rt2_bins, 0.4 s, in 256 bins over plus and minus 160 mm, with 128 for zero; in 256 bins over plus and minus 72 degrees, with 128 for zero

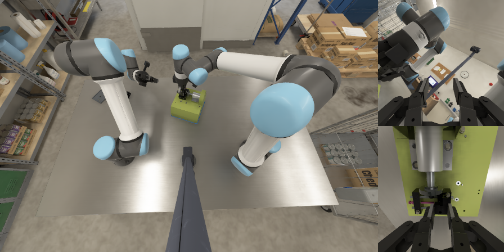R 429 21 164, 1 1 -100, -94 35 -1, 23. L 432 193 277, -59 -66 46, -22 69 69, 45. Camera -102 -2 840, 39 -1 -92, -3 -100 0

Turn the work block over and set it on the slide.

0 127 129 123 128 128 128 255 128 128 128 128 128 128 122
